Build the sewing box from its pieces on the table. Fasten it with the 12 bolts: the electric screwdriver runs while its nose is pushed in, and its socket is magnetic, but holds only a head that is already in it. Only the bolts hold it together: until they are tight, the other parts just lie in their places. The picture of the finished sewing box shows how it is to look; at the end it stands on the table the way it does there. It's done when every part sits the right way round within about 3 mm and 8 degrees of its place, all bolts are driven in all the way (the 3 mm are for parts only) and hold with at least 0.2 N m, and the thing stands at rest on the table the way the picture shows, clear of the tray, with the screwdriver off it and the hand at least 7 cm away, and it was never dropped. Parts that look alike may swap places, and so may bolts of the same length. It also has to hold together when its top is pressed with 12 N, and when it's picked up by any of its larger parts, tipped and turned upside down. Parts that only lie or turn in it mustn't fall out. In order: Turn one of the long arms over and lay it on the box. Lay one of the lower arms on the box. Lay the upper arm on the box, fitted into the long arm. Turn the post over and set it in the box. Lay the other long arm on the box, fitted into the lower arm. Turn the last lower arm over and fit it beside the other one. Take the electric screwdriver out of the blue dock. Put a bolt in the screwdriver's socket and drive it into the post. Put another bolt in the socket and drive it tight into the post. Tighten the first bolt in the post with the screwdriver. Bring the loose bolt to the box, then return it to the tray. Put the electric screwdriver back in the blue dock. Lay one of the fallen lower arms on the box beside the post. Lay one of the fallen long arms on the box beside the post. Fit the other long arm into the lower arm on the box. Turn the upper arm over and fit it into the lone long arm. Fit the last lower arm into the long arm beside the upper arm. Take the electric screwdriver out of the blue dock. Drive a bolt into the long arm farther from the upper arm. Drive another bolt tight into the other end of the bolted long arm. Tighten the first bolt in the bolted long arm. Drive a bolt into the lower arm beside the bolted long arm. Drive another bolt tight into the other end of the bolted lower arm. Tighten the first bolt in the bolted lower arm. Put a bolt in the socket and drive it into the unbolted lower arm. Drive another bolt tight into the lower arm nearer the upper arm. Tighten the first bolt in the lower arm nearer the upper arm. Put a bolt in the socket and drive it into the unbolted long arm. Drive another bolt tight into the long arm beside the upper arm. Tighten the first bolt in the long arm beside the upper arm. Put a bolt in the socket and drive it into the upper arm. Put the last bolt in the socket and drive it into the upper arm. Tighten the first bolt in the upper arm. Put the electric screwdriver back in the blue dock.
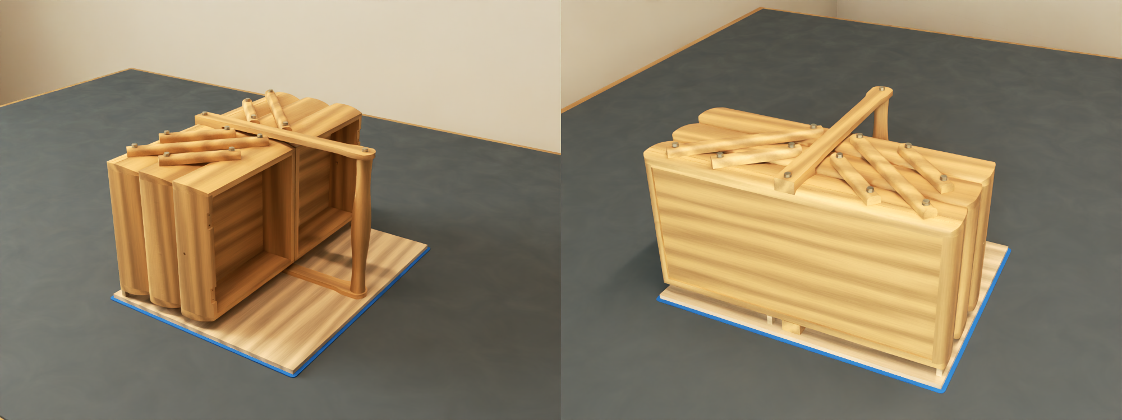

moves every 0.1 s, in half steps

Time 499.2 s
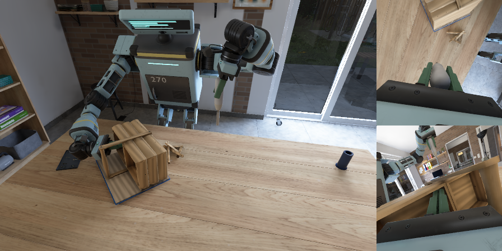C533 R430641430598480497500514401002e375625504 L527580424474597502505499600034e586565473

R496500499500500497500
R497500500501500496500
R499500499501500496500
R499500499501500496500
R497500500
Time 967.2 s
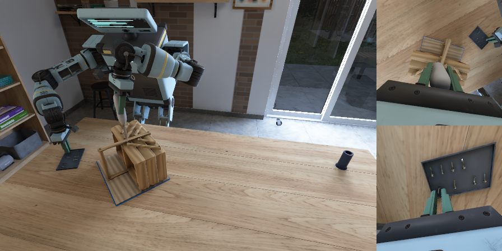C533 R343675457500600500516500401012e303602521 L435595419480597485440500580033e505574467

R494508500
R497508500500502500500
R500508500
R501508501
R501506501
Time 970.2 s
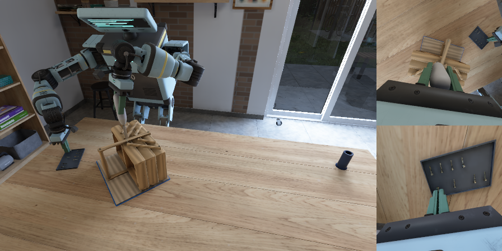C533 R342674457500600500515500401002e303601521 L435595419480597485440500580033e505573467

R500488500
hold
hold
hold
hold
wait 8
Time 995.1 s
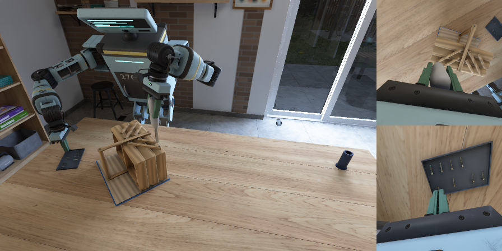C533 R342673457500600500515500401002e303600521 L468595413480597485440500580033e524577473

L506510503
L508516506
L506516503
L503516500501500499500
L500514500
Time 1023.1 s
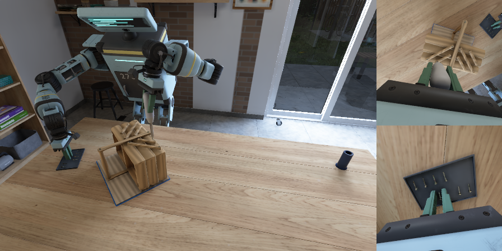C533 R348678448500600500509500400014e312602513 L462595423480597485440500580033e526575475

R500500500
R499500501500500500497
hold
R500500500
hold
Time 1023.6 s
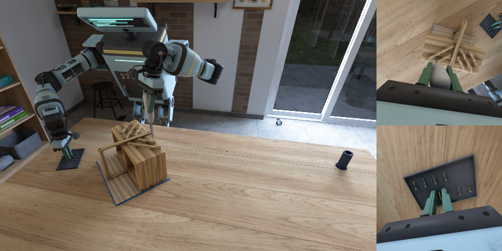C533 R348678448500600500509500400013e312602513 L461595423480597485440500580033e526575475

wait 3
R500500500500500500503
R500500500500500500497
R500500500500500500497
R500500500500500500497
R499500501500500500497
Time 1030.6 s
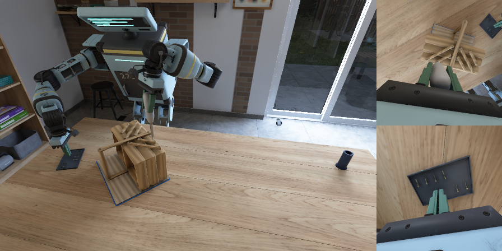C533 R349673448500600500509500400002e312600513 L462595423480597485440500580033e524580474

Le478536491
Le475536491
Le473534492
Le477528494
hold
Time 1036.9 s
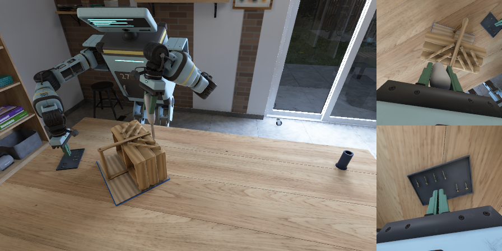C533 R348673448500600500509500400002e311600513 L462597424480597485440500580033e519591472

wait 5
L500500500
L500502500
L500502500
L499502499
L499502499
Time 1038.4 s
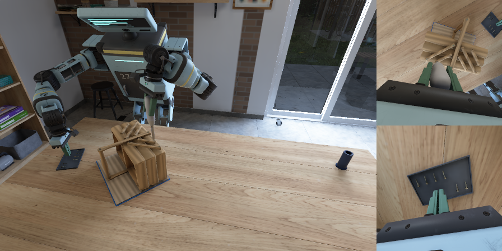C533 R348673448500600500509500400002e311600513 L462599423480597485440500580033e519592473

L500500500
L500502500
L501502501
L501502501
hold
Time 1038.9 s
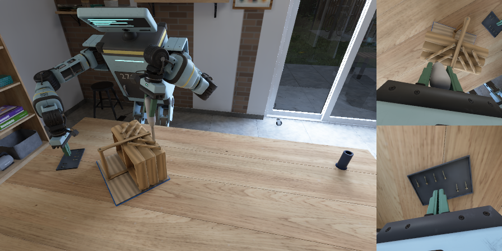C533 R348673448500600500509500400002e311600513 L462600423480597485440500580033e520592473

L499502501
L499502501
L500504500
hold
R500500500 L500502500
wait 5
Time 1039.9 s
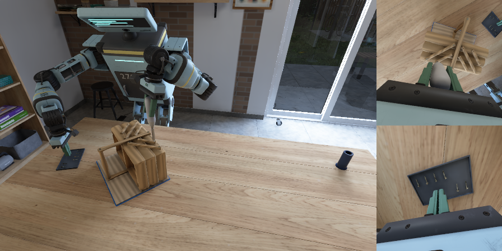C533 R348673448500600500509500400002e311600513 L462600424480597485440500580033e520592473

Le486518497
hold
L500500500
hold
hold
L497500500
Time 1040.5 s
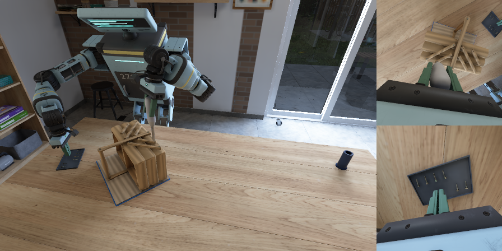C533 R348673448500600500509500400002e311600513 L462600424480597485440500580033e518595473

hold
L499498499
L501498499
L503498500
hold
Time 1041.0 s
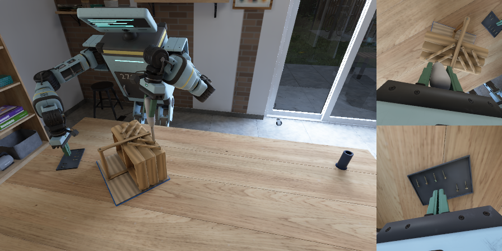C533 R348673448500600500509500400002e311600513 L462600424480597485440499580033e518595472

L503500503
L500500503
L499502504
L497502503
L497502500
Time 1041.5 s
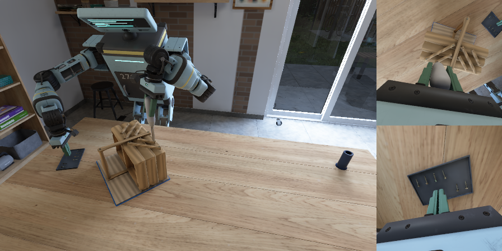C533 R348673448500600500509500400002e311600513 L462600424480597484440500580033e518595473

L497500497
hold
L500500497
hold
L501500499
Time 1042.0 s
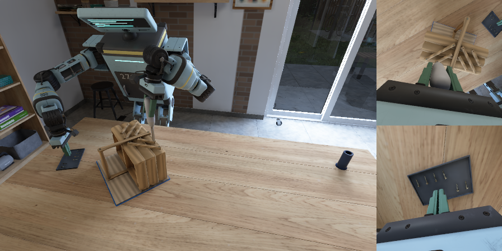C533 R348673448500600500509500400002e311600513 L462600424480597486440500580033e518594472

L503500500
hold
L501500501
hold
L500500500
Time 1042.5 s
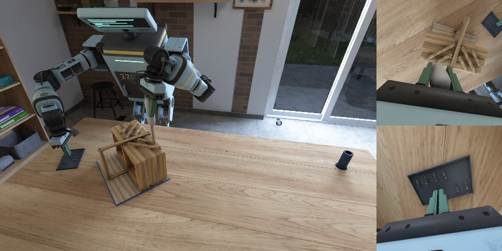C533 R348673448500600500509500400002e311600513 L462600424480597485440500580033e518595473

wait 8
L500504500
L500508500
L500510500
hold
L500510500
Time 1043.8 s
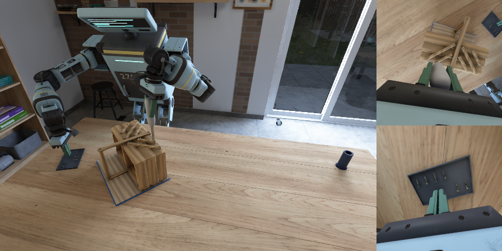C533 R348673448500600500509500400002e311600513 L462601424480597485440500580033e518595473

R500500500
hold
L500510500
hold
L499510499
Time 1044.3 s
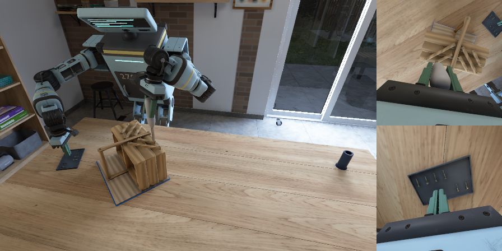C533 R348673448500600500509500400002e311600513 L462601424480597485440500580033e518595473

L500512497
hold
L500510500
L500510500
hold
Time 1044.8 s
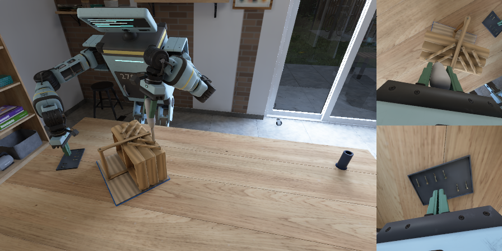C533 R348673448500600500509500400002e311600513 L462601424480597485440500580033e518596473

L500512500
hold
hold
hold
hold
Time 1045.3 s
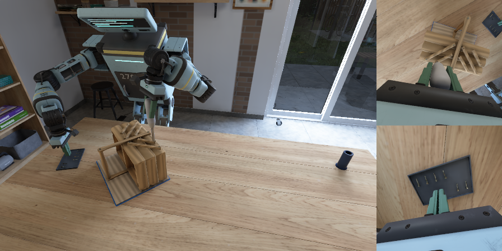C533 R348673448500600500509500400002e311600513 L462602424480597484440500580033e519596473

Le493512501
hold
L499512499
L500508497
L501498499
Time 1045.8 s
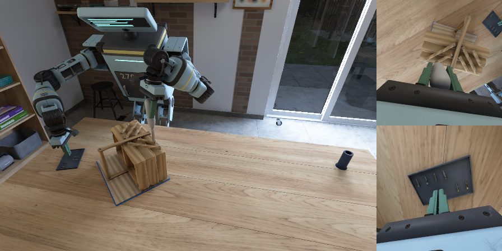C533 R348673448500600500509500400002e311600513 L462602424480597485440500580033e517597473

L500492500e506486500
L500490500
L500488500e508482500
L500486500
Le508486500
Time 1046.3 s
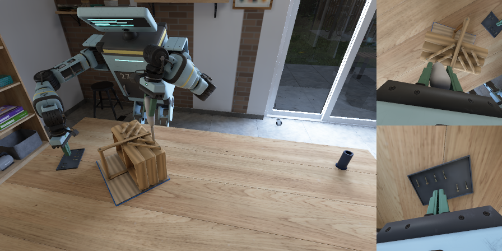C533 R348673448500600500509500400002e311600513 L462599424480597485440500580033e519593473

hold
hold
hold
hold
hold
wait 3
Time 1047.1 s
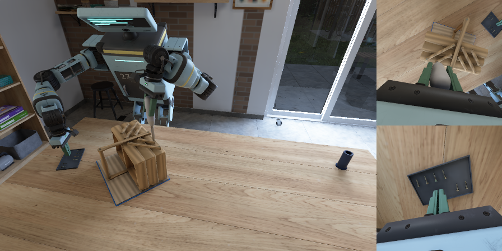C533 R348673448500600500509500400002e311600513 L462599424480597485440500580033e520592473

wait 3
R501496501 L499494501
R503488500499498501500 L499488501e503488500
R506476500499492504500 L497478503e504476499
R511464503498486507500 L490472504e501468496
R517458506500480511500 L473470509e494462494
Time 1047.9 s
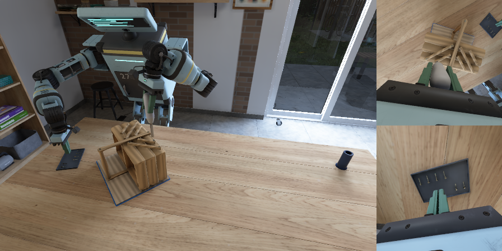C533 R350668448497600499515499401002e311597512 L461595424480597485440500580033e520587472

R517458503498472516500 L450476520e487460493
R517464503497468517500 L432484527e480458491
R515472505494468517500 L422492531e475454488
R516472502494468517500 L416492531e471446490
R514478503494466517500 L414494532e461452491
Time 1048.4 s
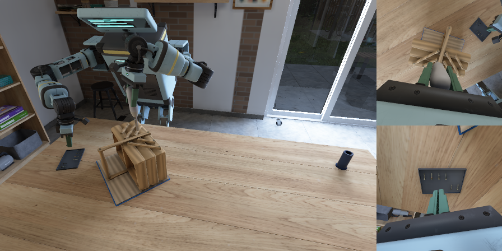C533 R354659450483598492543500409002e312591510 L442592430480597485440500580033e514575469

R516476499490466515500 L416490531
R514484500490468515500 L417492532
R514486500490468515500 L416494534
R514484497488466514500 L414490532e432482490
R516486499487468512500 L416492531
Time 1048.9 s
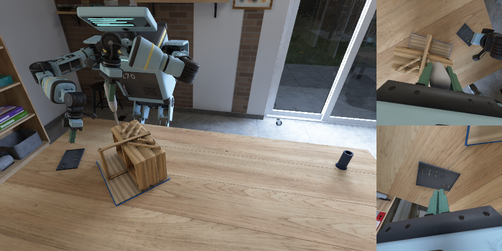C533 R358654449474593475569499428002e313587509 L419590438480597485440500580033e497569466

R514486500487468512500 L416492534
R514484497487466512500 L413490534
R516488499487468510500e494486506 L414494532
R517488498486468508500 L422494528
R517486495483466508500 L433498526
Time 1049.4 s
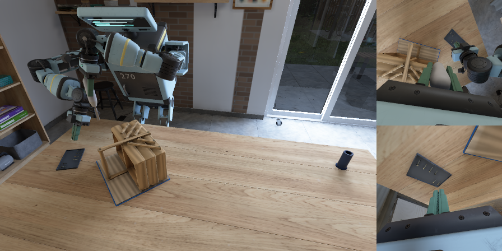C533 R363649448476586455588500452002e311584510 L396589447480597485440500580033e477566466

R517490498483466508500 L452504519
R518488496483468505500 L473502509
R518490496483468505500 L490502504
R517488498483466505500e481494515
R518488499482466504500 Le500496500
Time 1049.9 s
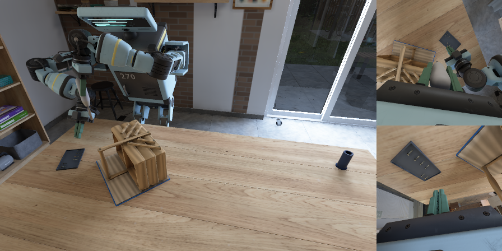C533 R367647448489576435598500482002e306583514 L388590449480597485440500580033e470566467

R517488498482468501500
R518488496482466501500
R518492499483466500500
R518488499482468498500
R520490500482468498500
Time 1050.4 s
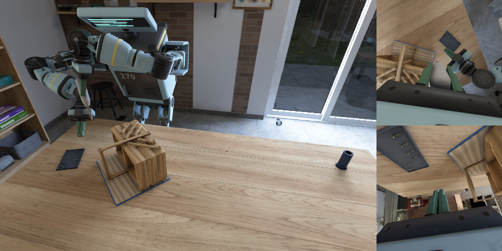C533 R372643447511563423599500514002e300584520 L389590449480597485440500580033e471565467

R520490500482466495500e475526535
R520490500483466494500e472564552
R517490500483468494500e478582558
R514488500482468493500e482562551
R517488500482468493500e487538538
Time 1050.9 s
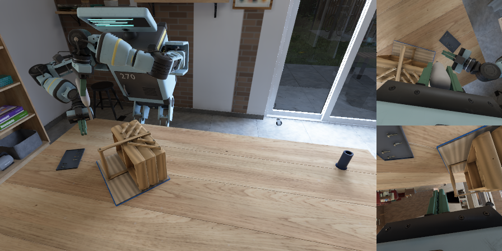C533 R378641447538549422590500543002e294598532 L388590449480597485440500580033e471565467

R518488502483468491500e491524531
R520488503485466490500e494518523
R517492503486466488500
R518492505486466488500e497494503
R520486503486466488500
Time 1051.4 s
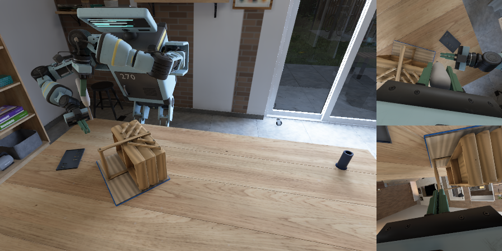C533 R383638448565534432572500569002e292601537 L388590449480597485440500580033e471565467

R518488505486466486500
R515488505488468484500e508448462
R515488505490468484500
R517488506490468484500
R515488507492466486500
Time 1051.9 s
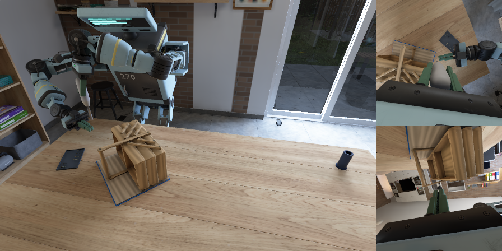C533 R387635449587516453547500588002e295589527 L389590449480597485440500580033e470565467

R514488509493466484500e529480458
R515488507493470484500
R518488505496476487500
R517492503497482491500
R514490500497490494500
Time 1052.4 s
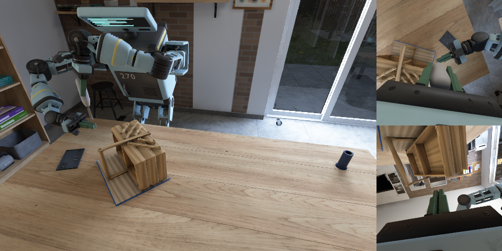C533 R391632451597503476524500597002e302587518 L389590449480597485440500580033e471565467

R510494499
R504498499500498500500
hold
hold
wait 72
L503502503
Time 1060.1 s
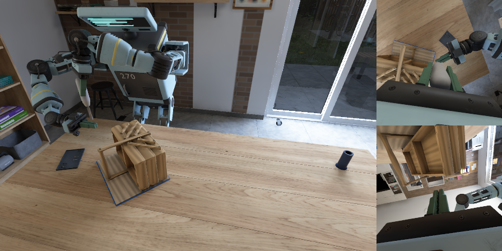C533 R393631451598503478522501598002e304587517 L389590449480597485440500580033e471565467

L510512507
L510518507
L506518503
L501516501
R500498500 L499516501
